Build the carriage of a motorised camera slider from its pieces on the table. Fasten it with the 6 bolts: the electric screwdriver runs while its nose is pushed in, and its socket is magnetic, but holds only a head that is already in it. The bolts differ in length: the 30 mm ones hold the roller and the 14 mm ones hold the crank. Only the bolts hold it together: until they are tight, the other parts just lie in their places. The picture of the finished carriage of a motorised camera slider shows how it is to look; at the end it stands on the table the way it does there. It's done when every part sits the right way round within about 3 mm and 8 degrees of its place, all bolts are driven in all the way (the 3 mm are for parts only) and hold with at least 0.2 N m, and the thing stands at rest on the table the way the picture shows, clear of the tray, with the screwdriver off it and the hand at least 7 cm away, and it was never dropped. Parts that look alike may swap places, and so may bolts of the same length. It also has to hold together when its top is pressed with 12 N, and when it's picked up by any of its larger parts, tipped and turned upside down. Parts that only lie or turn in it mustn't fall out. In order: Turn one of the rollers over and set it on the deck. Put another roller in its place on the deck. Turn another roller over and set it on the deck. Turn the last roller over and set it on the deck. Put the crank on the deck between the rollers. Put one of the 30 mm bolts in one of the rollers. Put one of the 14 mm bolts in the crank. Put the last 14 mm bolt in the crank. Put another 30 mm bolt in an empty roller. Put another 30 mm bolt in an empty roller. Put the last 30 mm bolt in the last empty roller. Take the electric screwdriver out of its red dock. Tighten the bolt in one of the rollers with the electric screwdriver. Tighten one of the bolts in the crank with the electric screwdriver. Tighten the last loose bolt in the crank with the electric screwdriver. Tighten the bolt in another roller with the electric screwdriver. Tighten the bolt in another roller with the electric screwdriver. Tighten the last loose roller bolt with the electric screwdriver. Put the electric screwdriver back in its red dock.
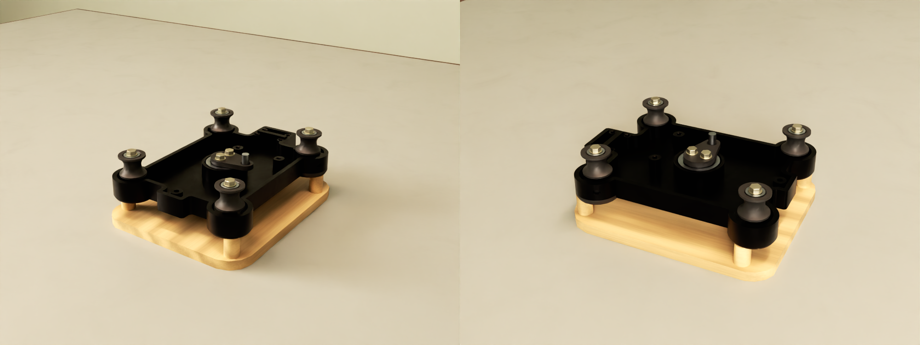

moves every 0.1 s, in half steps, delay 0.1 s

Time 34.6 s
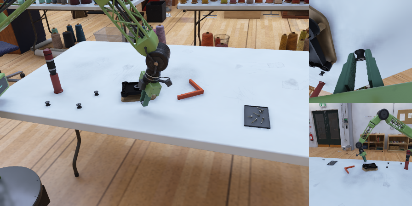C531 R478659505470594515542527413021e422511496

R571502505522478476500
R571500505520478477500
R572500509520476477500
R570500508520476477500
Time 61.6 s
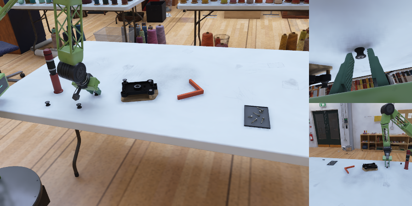C531 R416664547517579559405498530030e413499510

hold
hold
R500500500500500500483
hold
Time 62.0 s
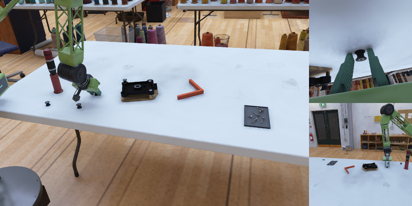C531 R416664547517579559405498530030e413500510

hold
hold
hold
hold
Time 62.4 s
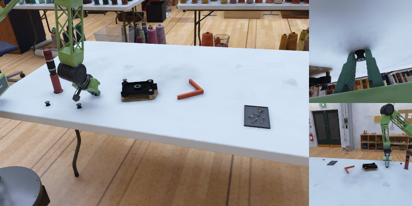C531 R416665547517579559405498530021e413500510

R500498500500500500490
R500492500
R500486500
R501482502
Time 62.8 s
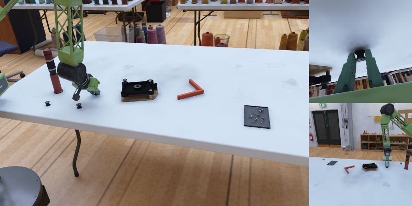C531 R416663547517579559405498530021e412498510

R500484503
R498492501
hold
hold
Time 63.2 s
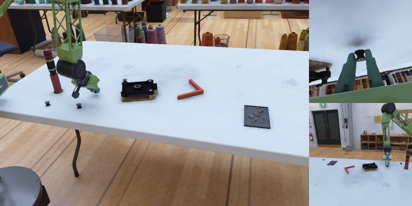C531 R416661548517579559405498530021e410496510

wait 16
R500498500
R502486499500500497500
R506470498500502497500
R518448493499508496500
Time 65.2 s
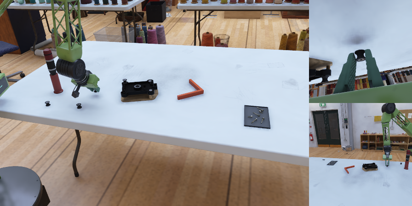C531 R416659547518579559405499530021e410495510

R531432487499516493500
R545424479499522493500
R561426473499528493500
R579446463500532494500
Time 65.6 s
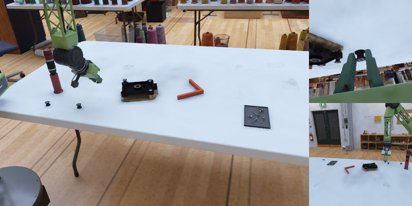C531 R426643543531578555411504545021e395479507

R592470457502534496500
R599498456503534500500
R594516458503534503500
R578538464502530506500
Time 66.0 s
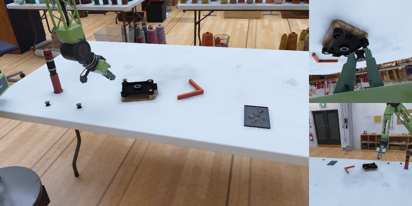C531 R444640535542577548423503563021e393477504

R560554474501524507500
R535554485500514506500
R513542494500506503500
R500522497
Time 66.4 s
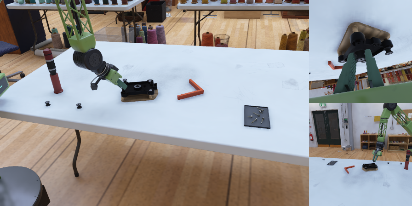C531 R455651530545579542433499574021e404488502

hold
hold
hold
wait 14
R498504501
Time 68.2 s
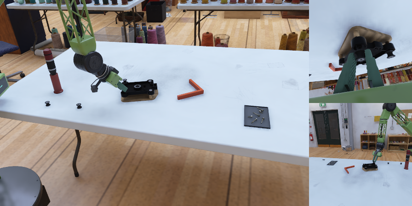C531 R455652530545579542433499574021e404488502

R498508501
R498512501
R500510500500500500515
R500506500500500500509
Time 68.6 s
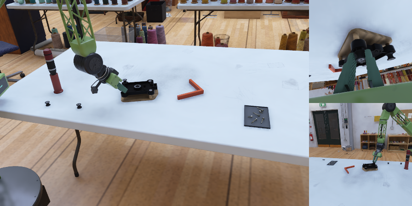C531 R454654530545579542433499574025e406490503

R500502500
hold
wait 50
R500496500
R496484498
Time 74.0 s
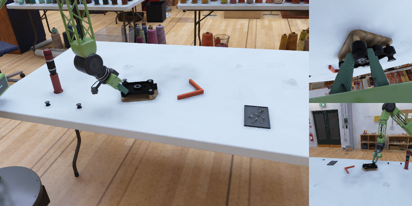C531 R454654530545579542433499574030e406490503

R485472498500496500504
R455476491500488500500
R432486485501478502500
R422496483501470502500
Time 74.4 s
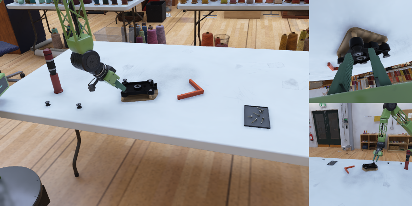C531 R450650530543579544430499571034e402486501

R417504484500464500500
R419510486498462501500
R422508483500462503500
R422508483501462502500
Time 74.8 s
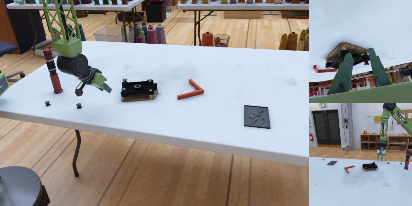C531 R430650526529579554413499549034e401485491

R420510485501460502500
R420512485498460501500
R422514483498462501500
R422520483501466502500
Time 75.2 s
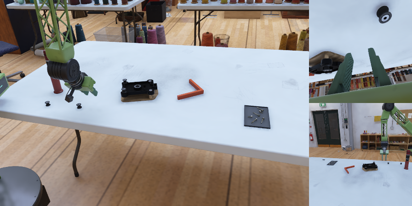C531 R416651522515579559403499526034e402486485

R429526485501470502500
R454530490
R479532494498494501500
R495520497
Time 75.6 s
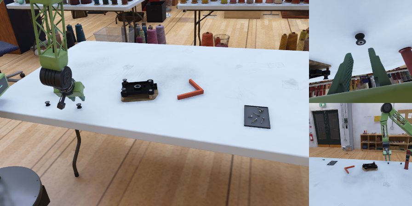C531 R402656519503579561400499507034e406491480

R497506500
hold
hold
hold
hold
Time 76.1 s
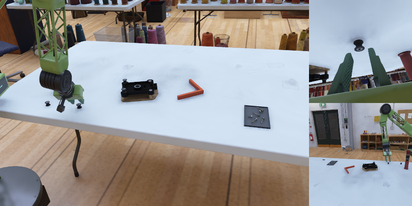C531 R401659519502579561400498506034e408494479

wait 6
R500506500500500500496
R501514502
R501520502
R501520502
R500516500
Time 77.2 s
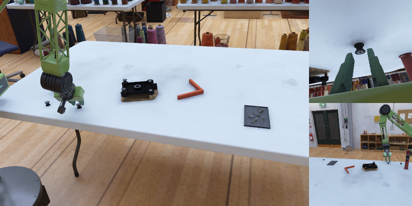C531 R401662519502579561400498506030e411497479

R500514500
R500510500
hold
hold
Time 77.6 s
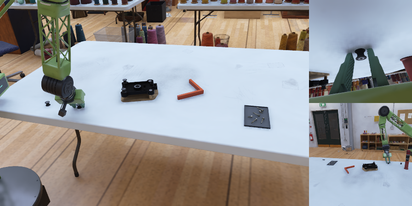C531 R401664519502579561400498506030e413500479

R499500498500500500483
hold
hold
hold
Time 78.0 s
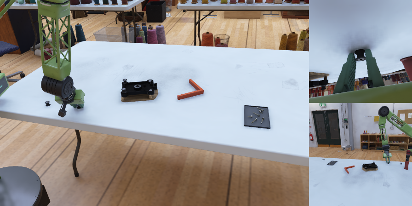C531 R401664519502579561400498506022e413500478

hold
hold
hold
R500494500
R500488500
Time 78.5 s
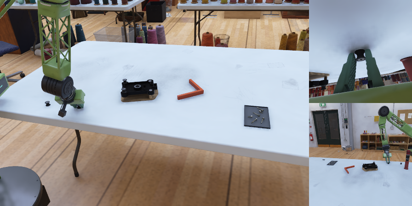C531 R401664519502579561400498506021e413500479

R500484500
R500486500
R500490500
hold
